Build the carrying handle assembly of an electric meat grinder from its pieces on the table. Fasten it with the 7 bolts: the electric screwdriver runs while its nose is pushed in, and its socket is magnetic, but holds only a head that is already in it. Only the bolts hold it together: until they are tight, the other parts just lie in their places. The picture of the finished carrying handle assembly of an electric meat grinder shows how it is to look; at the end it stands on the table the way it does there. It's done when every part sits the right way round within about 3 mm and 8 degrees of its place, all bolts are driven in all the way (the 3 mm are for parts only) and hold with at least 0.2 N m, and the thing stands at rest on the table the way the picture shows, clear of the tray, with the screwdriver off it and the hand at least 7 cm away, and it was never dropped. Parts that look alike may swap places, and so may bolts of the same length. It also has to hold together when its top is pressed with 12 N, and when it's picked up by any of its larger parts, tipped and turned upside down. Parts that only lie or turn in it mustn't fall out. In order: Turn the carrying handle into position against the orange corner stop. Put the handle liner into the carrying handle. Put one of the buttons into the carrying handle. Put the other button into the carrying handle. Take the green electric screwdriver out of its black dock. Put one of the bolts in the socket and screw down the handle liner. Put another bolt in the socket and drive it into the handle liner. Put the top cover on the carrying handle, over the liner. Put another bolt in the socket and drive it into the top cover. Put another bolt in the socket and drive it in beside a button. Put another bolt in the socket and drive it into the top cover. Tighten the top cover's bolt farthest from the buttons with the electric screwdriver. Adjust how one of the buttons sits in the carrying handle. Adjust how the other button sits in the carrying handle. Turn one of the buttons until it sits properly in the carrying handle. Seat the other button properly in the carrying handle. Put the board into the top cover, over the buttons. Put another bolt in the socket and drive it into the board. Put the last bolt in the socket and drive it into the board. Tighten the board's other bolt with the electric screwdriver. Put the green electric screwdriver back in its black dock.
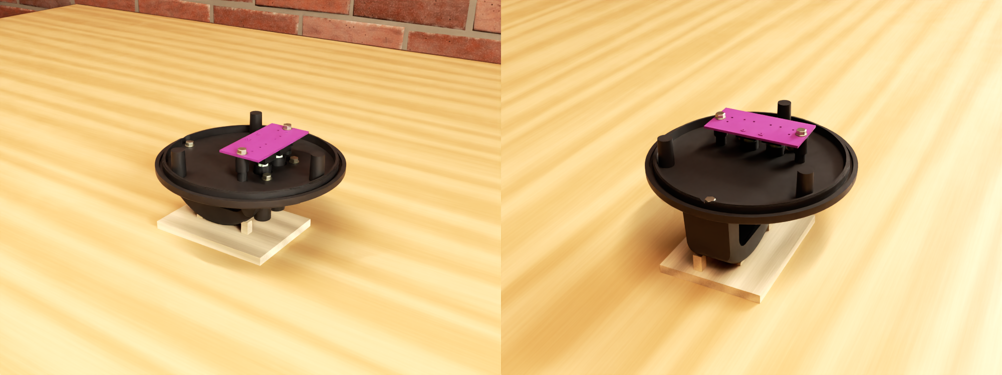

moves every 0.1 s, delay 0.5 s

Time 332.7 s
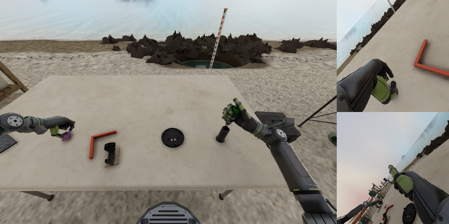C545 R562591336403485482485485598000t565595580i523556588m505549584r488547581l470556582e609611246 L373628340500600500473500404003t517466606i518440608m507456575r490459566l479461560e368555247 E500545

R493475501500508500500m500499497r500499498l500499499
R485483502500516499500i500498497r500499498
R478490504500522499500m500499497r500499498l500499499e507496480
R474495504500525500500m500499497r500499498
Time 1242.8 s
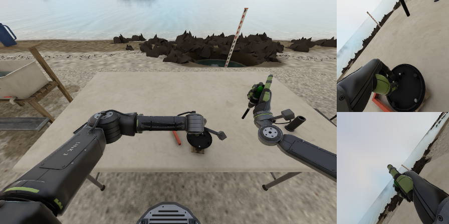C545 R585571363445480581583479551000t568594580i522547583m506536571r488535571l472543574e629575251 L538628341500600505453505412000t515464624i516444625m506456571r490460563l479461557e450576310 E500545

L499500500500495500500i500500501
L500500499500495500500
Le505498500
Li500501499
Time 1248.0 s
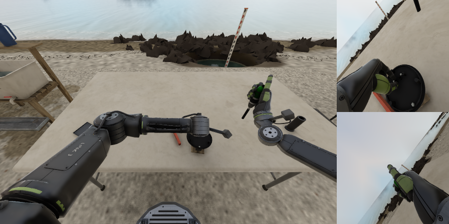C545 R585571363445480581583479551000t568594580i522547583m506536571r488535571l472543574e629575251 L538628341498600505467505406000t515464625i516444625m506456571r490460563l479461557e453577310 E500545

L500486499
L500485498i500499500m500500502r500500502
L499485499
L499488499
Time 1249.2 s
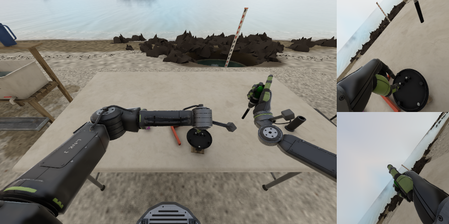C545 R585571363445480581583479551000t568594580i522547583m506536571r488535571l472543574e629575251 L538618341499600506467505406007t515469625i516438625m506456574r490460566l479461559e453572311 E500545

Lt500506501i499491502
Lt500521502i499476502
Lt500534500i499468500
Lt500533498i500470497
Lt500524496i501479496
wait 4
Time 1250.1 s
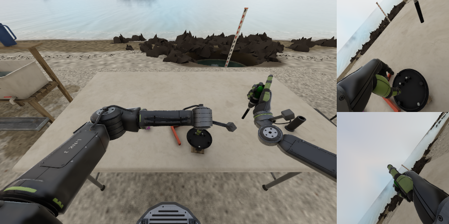C545 R585571363445480581583479551000t568594580i522547583m506536571r488535571l472543574e629575251 L538618341499600506467505406046t515494626i514410627m506456574r490460566l479461559e453572311 E500545

hold
Lt500494501i499503501
L499495499500499500500t500484501i499512502
L499490499500497500500t500483497
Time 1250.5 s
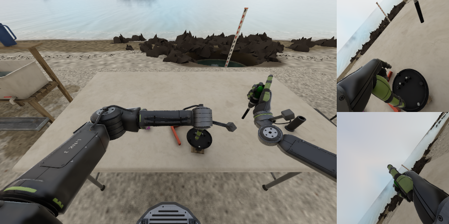C545 R585571363445480581583479551000t568594580i522547583m506536571r488535571l472543574e629575251 L538618341499600506467505406072t515512623i515394624m506456574r490460566l479461559e453572311 E500545

L499487499501491499500t500486492i500512498
L498487499501484499500t501487483i500510492e514493500
L499491498500478499500t501491486i501512485
L499496498500473499500t501488491i501511485e527490497
L500499499501470499500t501489497i502510490
L500499500501469499500t501489499i501510496e532491493
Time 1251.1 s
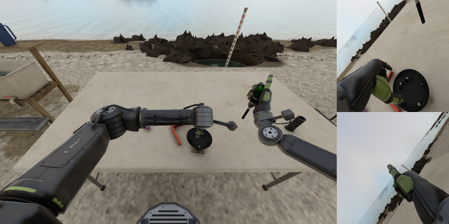C545 R585571363445480581583479551000t568594580i522547583m506536571r488535571l472543574e629575251 L538615341498600506471505405049t515495622i515406626m506456574r490460566l479461559e454571311 E500545

L499501498501472499500t501491499i501510499e530490492
L499500499501475500500i501510500
L499504499501482500500i501505500
L499508499500489500500t500502501i500501500
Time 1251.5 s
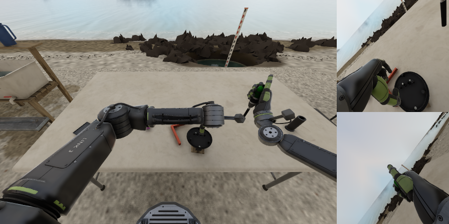C545 R585570363445480581583478551000t568594580i522547583m506536571r488535571l472543574e629574251 L538612341498600506506506400027t516481607i516422610m506456574r490460566l479461559e464568310 E500545

L499510499t500501499i501505498m500501499r500500499l500500499
L500511499t500494497i502512495m500500497r500500497l501500497
L500512499t501488494i503515493m500500497
L499513499t501490497i501508497m500500497r500500497l501499497
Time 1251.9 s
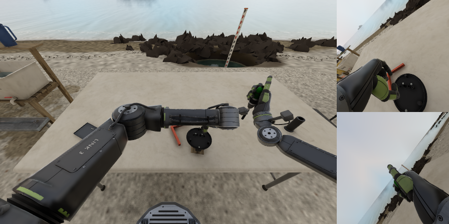C545 R585572363445480581583479551000t568594580i522547583m506536571r488535571l472543574e628575251 L538615341497600506544507411010t517470606i517434608m506456574r490460566l479461559e474568307 E500545

L499512499t500504503i498491505m500500502r500500502l500500502
L499512499t499507503r500500502l500500502
L499512499t499507503i498491504
L498511499m500500502r500500502l500500502
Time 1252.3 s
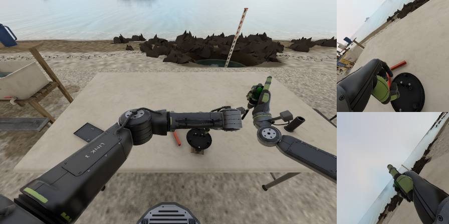C545 R585572363445480581583479551000t568594580i522547583m506536571r488535571l472543574e628575251 L538620341497600506550507414003t518468604i519443605m506456572r490460564l479461557e476571305 E500545

L498508499t500501501r500500501
L498505499
L499502498
hold
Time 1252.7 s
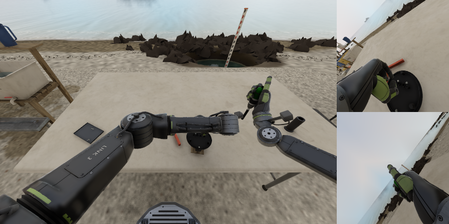C545 R585572363445480581583479551000t568594580i522547583m506536571r488535571l472543574e628575251 L538626341496600505550507413005t518468605i518438608m507456573r490460565l479461558e476574304 E500545

hold
hold
hold
hold
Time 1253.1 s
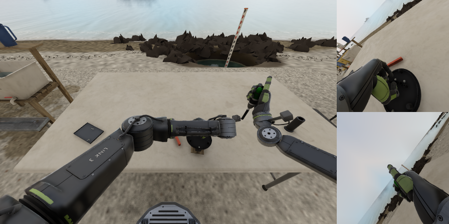C545 R585572363445480581583479551000t568594580i522547583m506536571r488535571l472543574e628575251 L538630341496600506550507413007t517469606i518437608m507456575r490460566l479461560e476575304 E500545

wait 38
L499500499
L499502500
L499504500
L499505500
L500505499
L500504499
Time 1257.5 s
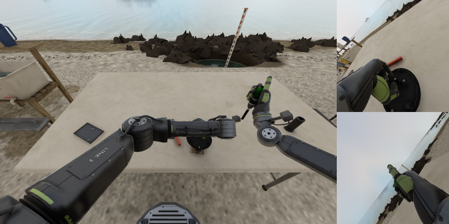C545 R585572363445480581583479551000t568594580i522547583m506536571r488535571l472543574e628575251 L538630341497600506550507413007t517469606i518437608m507456575r490460566l479461560e476576304 E500545

L499502499
L498501499
L498501499
hold
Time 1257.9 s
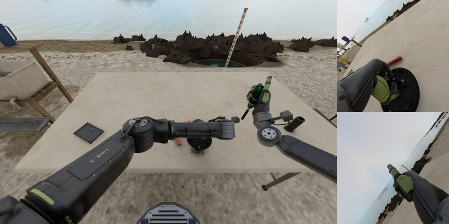C545 R585572363445480581583479551000t568594580i522547583m506536571r488535571l472543574e628575251 L538632341497600506550507413007t517469606i518437608m507456575r490460566l479461560e477577303 E500545

hold
hold
Lt500501501
hold
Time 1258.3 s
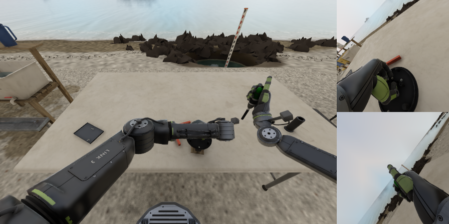C545 R585572363445480581583478551000t568594580i522547583m506536571r488535571l472543574e628575251 L538633341497600506549507413007t517469606i518437608m507456575r490460566l479461560e477577303 E500545

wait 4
Lt500501502
hold
Lt500502502
hold
hold
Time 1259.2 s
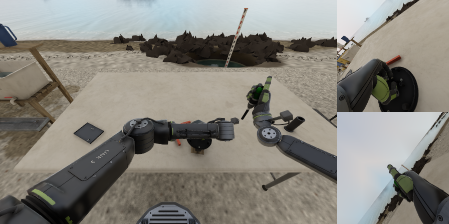C545 R585572363445480581583478551000t568594580i522547583m506536571r488535571l472543574e628575251 L538633341497600506550507413007t517469606i518437608m507456575r490460566l479461560e477577303 E500545

hold
hold
L499501499
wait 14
Lt501502501
hold
hold
hold
hold
hold
hold
hold
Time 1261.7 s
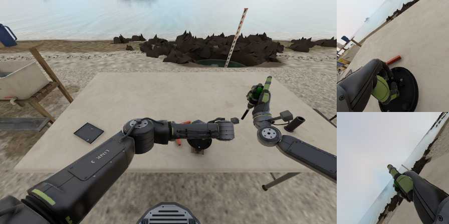C545 R585572363445480581583478551000t568594580i522547583m506536571r488535571l472543574e628576251 L538633341497600506550507413008t518469606i518437608m507456575r490460566l479461560e477577303 E500545

Lt500502502
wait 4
L499500499
L499499499
L499498499501502500500
L499498499501506500500
L499498498500508500500
L499499498500508500500
L499500499500506500500
L499500499500504500500t499500500
L499500499t500499499
L499500499t500498499
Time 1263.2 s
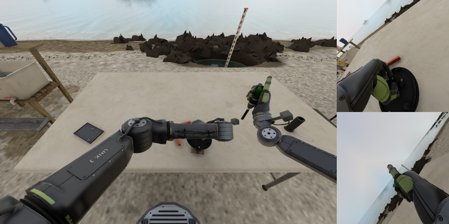C545 R585572363445480581583479551000t568594580i522547583m506536571r488535571l472543574e628575251 L538633341497600506543507410009t518470608i518437608m507456575r490460566l479461560e474577304 E500545

L499500499
Lt500499499
hold
hold
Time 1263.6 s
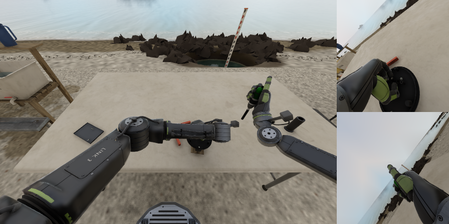C545 R585572363445480581583479551000t568594580i522547583m506536571r488535571l472543574e629575251 L538633341497600506537507408009t517471608i518437608m507456575r490460566l479461560e473577305 E500545

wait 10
L498499499
hold
hold
hold
hold
hold
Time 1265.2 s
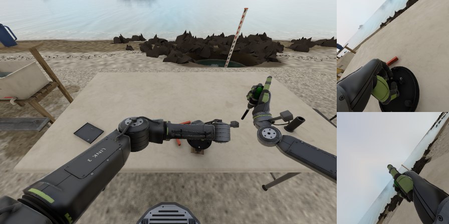C545 R585572363445480581583479551000t568594580i522547583m506536571r488535571l472543574e628575251 L538634341497600506538507408007t518469606i518437608m507456575r490460566l479461560e472577305 E500545

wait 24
L499499498
hold
hold
hold
hold
hold
Lt500496500i501505500
hold
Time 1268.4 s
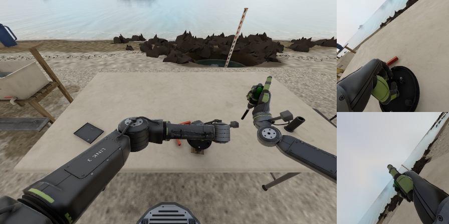C545 R585572363445480581583479551000t568594580i522547583m506536571r488535571l472543574e628575251 L538634341497600506538507408007t518469606i518437608m507456575r490460566l479461560e472578305 E500545

Lt500496500i501505500
Li500505500
Lt500498500i500505500
Lt500502500i500501500
Lt500500499i500502498m500500499r500500499l500500499
Lt501498498i501503497m500500497r500500497l500500497
Ll501500497
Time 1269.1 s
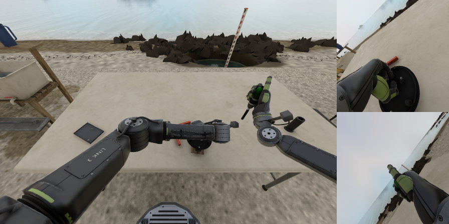C545 R585572363445480581583479551000t568594580i522547583m506536571r488535571l472543574e628575251 L538634341497600506538507408001t518465606i519443608m507456575r490460566l479461560e472578305 E500545

L499499499t500496498i501505498m500500497r500500497
Lm500500497r500500497l501499498
Lm500500497l500500498
Lm500500497r500500497l500500498
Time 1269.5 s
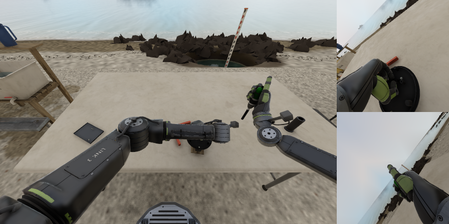C545 R585572363445480581583479551000t568594580i522547583m506536571r488535571l472543574e628575251 L538634341497600506538507408001t518466606i519444608m507456573r490460565l479461558e472578305 E500545

Lm500500497l500500498
Lm500500497r500499498l500499498
Lm500500497
Lm500499498r499499499l500499499
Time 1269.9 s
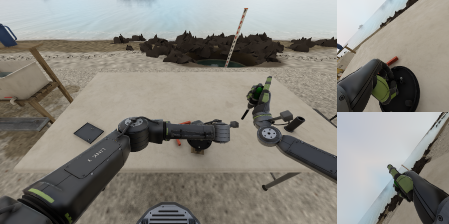C545 R585572363445480581583479551000t568594580i522547583m506536571r488535571l472543574e628575251 L538634341497600506538507408001t518466606i519444608m507456569r490460561l479460555e472578305 E500545

Lr499499499
hold
Lr500499499
L499498498
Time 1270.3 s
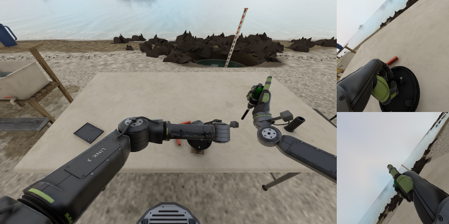C545 R585572363445480581583479551000t568594580i522547583m506536571r488535571l472543574e628575251 L538634341497600506538507408001t518466606i519444608m507456565r491459559l479459553e472578305 E500545

hold
L499497499
hold
hold
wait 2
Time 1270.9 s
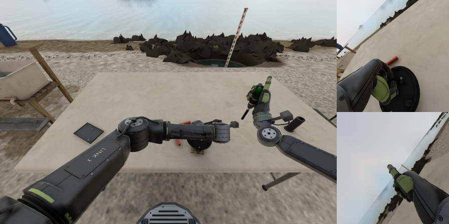C545 R585572363445480581583479551000t568594580i522547583m506536571r488535571l472543574e628575251 L538634341497600506538507408001t518466606i519444608m507455565r490458558l478459552e472578305 E500545

hold
hold
hold
hold
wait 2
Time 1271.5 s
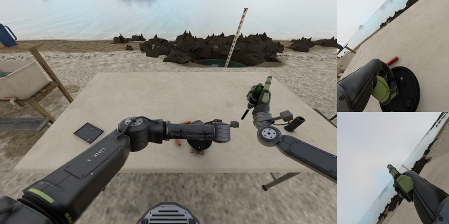C545 R585572363445480581583479551000t568594580i522547583m506536571r488535571l472543574e628575251 L538633341497600506538507408001t517466606i519444609m507455565r490458558l478459552e472577305 E500545

Lt501497499
hold
hold
hold
Lt500496498
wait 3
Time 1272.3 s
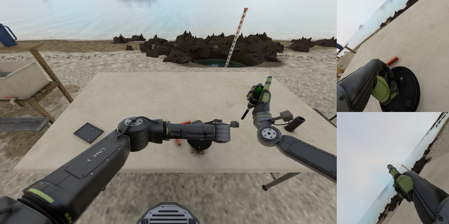C545 R585572363445480581583479551000t568594580i522547583m506536571r488535571l472543574e628575251 L538633341497600506538507408001t518466607i519444608m507455565r490458558l478459552e472577305 E500545

hold
hold
hold
hold
hold
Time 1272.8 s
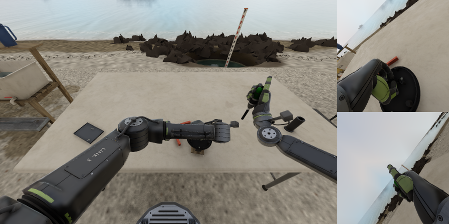C545 R585572363445480581583479551000t568594580i522547583m506536571r488535571l472543574e628575251 L538633341497600506538507408001t518466607i519444608m507455565r490458558l478459552e472577305 E500545

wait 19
L499499499500501500500
L499499500500503500500
L498499500500503500500
L498499500501503500500
L499499500501503500500
L499499500500503500500
L499499500500503500500
hold
L498498499500501500500
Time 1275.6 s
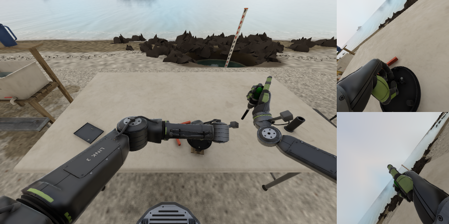C545 R585572363445480581583479551000t568594580i522547583m506536571r488535571l472543574e628575251 L538633341498600507534507406001t518466606i519444608m507455565r490458558l478459552e471577305 E500545

hold
L499499499
hold
hold
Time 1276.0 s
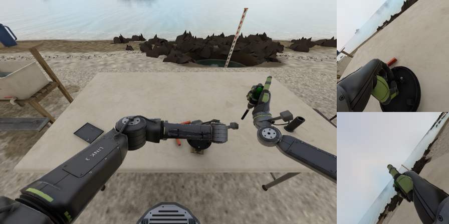C545 R585572363445480581583479551000t568594580i522547583m506536571r488535571l472543574e628575251 L538634342498600507530507405001t518466606i519444608m507455565r490458558l478459552e470577306 E500545

hold
hold
hold
L499498499500501499500
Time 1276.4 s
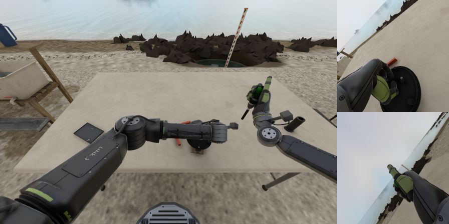C545 R585572363445480581583479551000t568594580i522547583m506536571r488535571l472543574e628575251 L538633341498600507530507405001t518466606i519444608m507455565r490458558l478459552e470577306 E500545

L499498500500502500500
L499498500500503500500e499504499
L499499499500503500500
L499499499500503500500e498506498
L499498499501503500500
L499498499500503500500e498505499
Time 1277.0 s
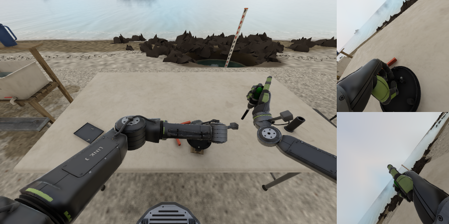C545 R585572363445480581583479551000t568594580i522547583m506536571r488535571l472543574e628575251 L538633341498600507529507404001t518466606i519444608m507455565r490458558l478459552e469577306 E500545

L499499499500503499500
hold
hold
hold
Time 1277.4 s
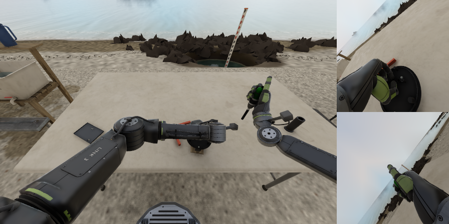C545 R585572363445480581583478551000t568594580i522547583m506536571r488535571l472543574e628575251 L538633342498600507524507403001t518466606i519444608m507455565r490458558l478459552e468579305 E500545

hold
hold
hold
hold
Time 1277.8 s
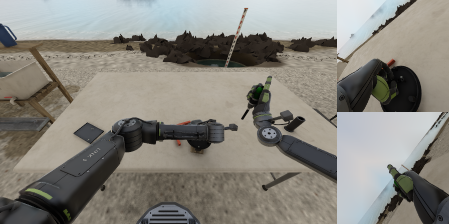C545 R585572363445480581583479551000t568594580i522547583m506536571r488535571l472543574e628575251 L538633342499600507521507403001t518466606i519444608m507455565r490458558l478459552e467580305 E500545

hold
L499498499500501500500
L498498499500502500500
L498498500500503500500
L499499500500503500500
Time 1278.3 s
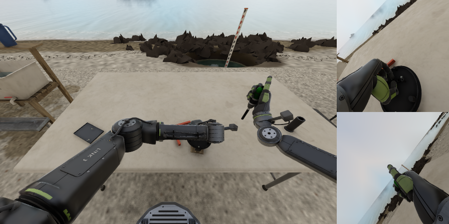C545 R585572363445480581583479551000t568594580i522547583m506536571r488535571l472543574e629575251 L538633342499600507521507403001t518466606i519444608m507455565r490458558l478459552e467580305 E500545

L500499500500503500500
L500499500501503500500
L500499500501503500500
L499499500500503500500
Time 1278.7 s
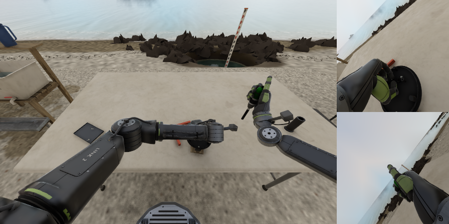C545 R585572363445480581583479551000t568594580i522547583m506536571r488535571l472543574e628575251 L538633342499600507519507402001t518466606i519444608m507455565r490458558l478459552e466580306 E500545

hold
hold
hold
hold
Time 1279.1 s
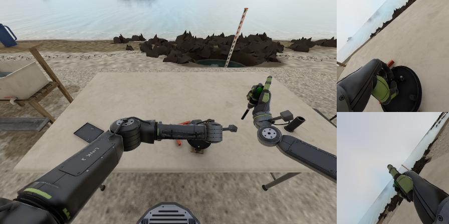C545 R585572363445480581583479551000t568594580i522547583m506536571r488535571l472543574e629575251 L538633342499600507514507401001t518466607i519444608m507455565r490458558l478459552e465580306 E500545

hold
hold
hold
hold
hold
